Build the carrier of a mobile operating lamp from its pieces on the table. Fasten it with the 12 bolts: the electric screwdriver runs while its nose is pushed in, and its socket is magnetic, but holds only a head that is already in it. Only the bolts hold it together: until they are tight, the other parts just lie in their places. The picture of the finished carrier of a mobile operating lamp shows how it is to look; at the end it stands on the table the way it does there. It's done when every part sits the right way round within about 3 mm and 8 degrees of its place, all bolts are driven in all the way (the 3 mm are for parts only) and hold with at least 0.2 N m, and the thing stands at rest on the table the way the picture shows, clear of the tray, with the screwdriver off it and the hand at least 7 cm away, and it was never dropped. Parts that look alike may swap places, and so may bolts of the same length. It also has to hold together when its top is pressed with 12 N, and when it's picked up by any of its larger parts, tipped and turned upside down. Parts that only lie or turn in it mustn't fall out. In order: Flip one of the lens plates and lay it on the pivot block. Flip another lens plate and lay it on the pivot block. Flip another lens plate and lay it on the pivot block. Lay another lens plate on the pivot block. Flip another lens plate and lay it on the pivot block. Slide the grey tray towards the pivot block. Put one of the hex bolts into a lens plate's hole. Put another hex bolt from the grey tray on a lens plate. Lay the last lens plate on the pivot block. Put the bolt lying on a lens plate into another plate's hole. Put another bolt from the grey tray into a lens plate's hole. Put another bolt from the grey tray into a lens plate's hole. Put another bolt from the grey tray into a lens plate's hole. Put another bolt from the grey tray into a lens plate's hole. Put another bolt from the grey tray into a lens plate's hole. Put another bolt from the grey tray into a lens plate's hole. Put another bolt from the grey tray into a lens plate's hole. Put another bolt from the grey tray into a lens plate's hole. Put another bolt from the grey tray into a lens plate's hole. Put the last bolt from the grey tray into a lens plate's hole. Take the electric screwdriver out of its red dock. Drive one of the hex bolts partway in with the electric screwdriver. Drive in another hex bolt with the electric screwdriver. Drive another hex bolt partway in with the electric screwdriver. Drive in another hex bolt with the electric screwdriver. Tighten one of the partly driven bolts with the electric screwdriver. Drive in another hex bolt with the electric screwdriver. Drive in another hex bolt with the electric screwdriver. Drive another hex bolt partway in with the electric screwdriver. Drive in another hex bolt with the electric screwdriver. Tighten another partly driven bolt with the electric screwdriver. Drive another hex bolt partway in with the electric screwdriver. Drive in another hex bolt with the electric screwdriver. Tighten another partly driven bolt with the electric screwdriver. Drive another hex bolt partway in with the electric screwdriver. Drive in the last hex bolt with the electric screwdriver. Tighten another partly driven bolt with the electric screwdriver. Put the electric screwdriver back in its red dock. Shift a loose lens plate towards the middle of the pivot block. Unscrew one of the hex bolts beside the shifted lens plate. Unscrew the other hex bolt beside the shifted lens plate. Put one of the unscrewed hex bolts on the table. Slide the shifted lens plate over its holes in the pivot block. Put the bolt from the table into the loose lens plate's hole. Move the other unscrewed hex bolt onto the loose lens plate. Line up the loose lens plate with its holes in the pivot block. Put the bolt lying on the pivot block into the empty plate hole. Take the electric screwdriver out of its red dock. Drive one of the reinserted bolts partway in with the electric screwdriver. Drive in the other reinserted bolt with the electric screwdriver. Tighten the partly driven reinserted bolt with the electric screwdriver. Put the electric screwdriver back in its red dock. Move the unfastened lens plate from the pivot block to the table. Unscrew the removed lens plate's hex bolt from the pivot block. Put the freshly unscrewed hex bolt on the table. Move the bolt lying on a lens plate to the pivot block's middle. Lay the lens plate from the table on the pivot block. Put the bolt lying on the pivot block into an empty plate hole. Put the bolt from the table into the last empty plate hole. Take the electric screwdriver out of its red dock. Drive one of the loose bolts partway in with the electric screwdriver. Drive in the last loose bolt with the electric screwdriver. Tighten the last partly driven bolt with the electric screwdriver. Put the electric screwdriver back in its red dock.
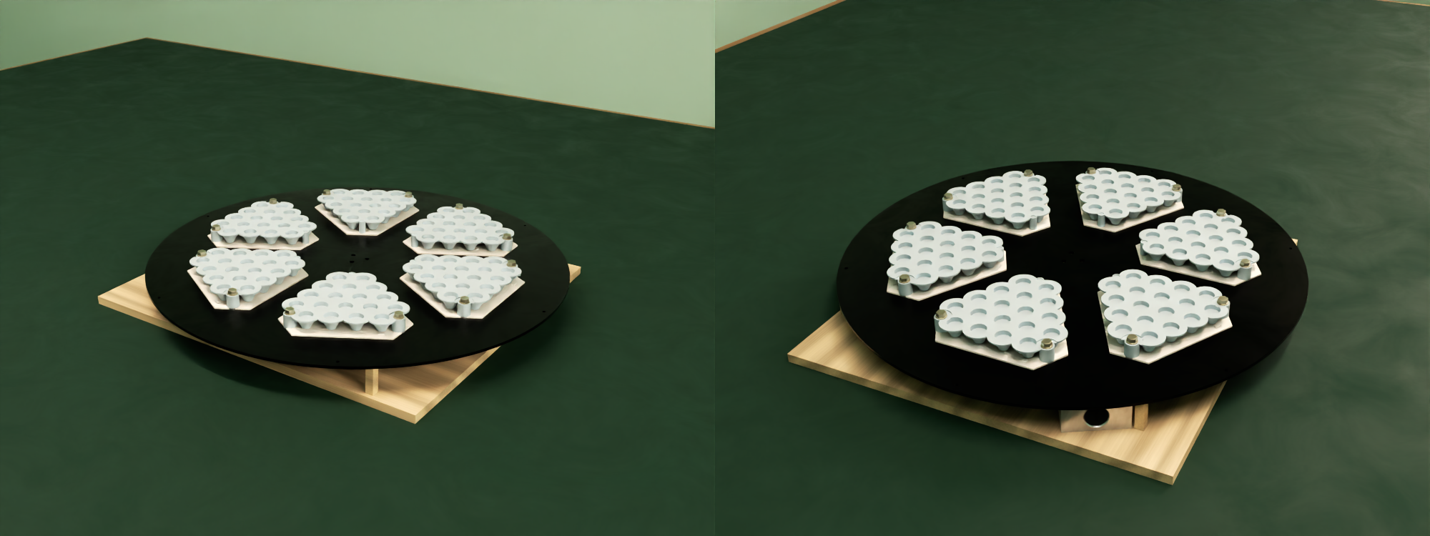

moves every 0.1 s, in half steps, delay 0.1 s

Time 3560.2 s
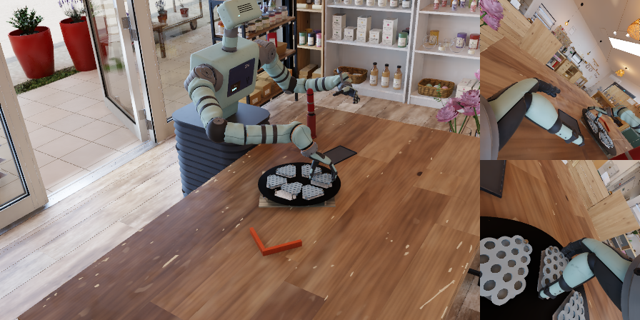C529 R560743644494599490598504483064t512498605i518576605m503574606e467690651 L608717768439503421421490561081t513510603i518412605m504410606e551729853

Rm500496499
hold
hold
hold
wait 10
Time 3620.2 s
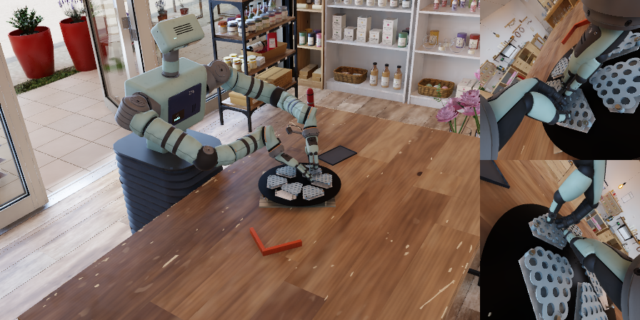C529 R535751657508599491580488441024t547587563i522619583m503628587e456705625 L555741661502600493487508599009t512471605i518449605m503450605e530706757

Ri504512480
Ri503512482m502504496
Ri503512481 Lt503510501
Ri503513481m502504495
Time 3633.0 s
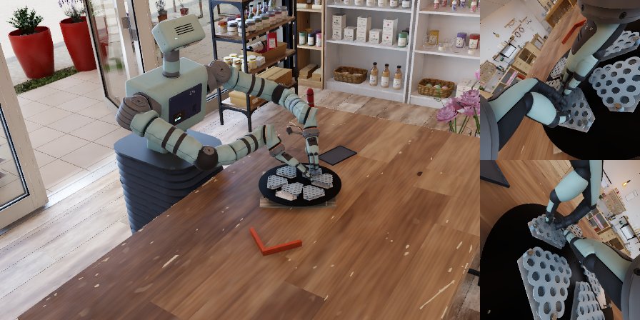C529 R535750657505600492581491441024t547587563i522619584m504629586e456705625 L555741660502600493487508599009t512472603i518449605m503450605e532703758

hold
Rm501504495
Ri498513478
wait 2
Ri498514475 Lt504512504
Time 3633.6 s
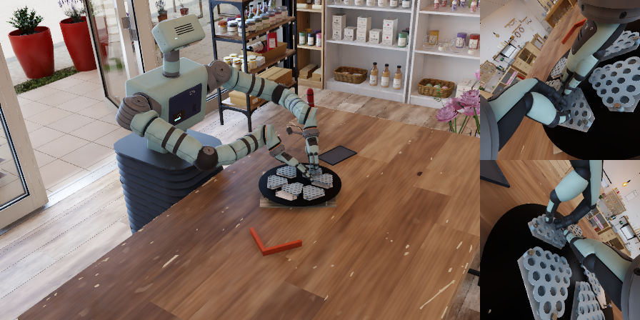C529 R535750657505600492581491441025t547587563i522619583m503629585e456705625 L555741661502600493487508599009t512471603i518449605m503450605e532703758

Lt504511504
Ri499514475
Ri499513477
Ri499514476 L497530500
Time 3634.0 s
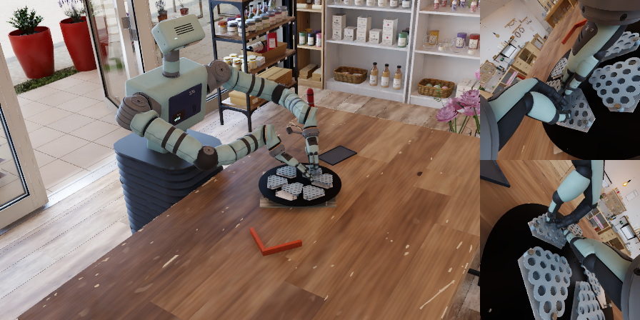C529 R535750657505600492581491442025t547587563i522619583m503630585e456705625 L555741661502600493487508599008t512470605i518449605m503450605e532703758

Lt504512502
Ri499514478
hold
Ri499514476 L496530501t503512501
Ri499514475
hold
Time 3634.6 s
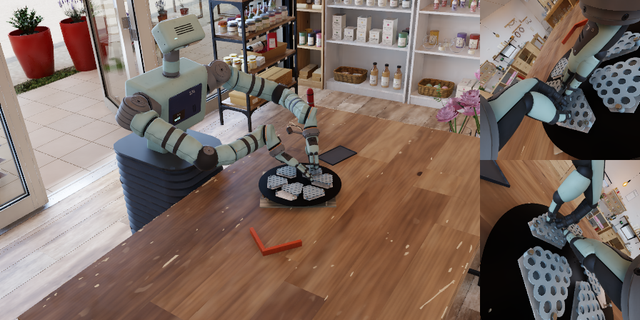C529 R535750657505600492581491441025t547587563i522619583m503630585e456705625 L555741660502600493487508599009t512471605i518449605m503450605e532703758

Rm502503496
hold
Ri499514474
hold
Ri500514474m502502497 Lt503511503
hold
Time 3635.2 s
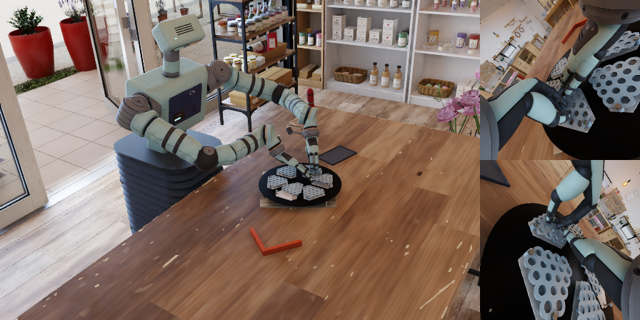C529 R534750657505600492581491441025t547587563i522620582m504630584e456705625 L555741660502600493487508599009t512471604i518449605m503450605e532703758

Ri500514473
Rm502501498
hold
Ri500514472
hold
Rm501501499 Lt503511502
Ri500514473
R504484499m501501500
R504486499i500514474
R503490497i500514473
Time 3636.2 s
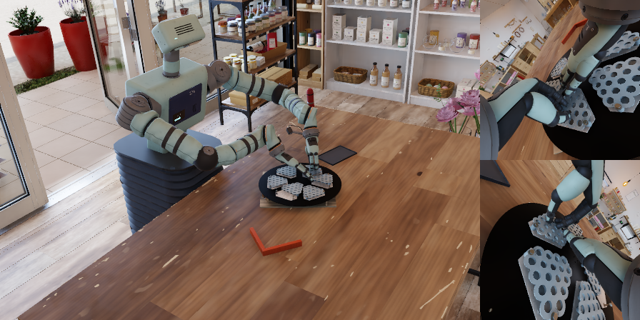C529 R534751657505600492580491441025t547587563i522620582m504630584e456705625 L555741660502600493487508599009t512471604i518449605m503450605e532703758

R501492496i500513474m500501499
R501492496m500501499
R500490497i500512476m499500500
R497488497i501512476
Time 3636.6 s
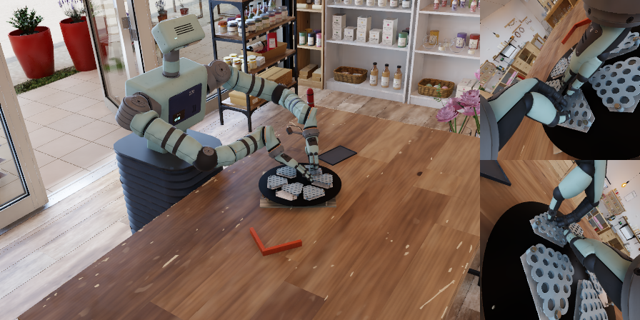C529 R534752657506599491581490442027t547587563i522623579m505631583e455706625 L555741660502600493487508599009t512471604i518449605m503450605e532703758

R493486499m499499501
R490486498i500511478
R487482498i499510480
R490480496m500499501
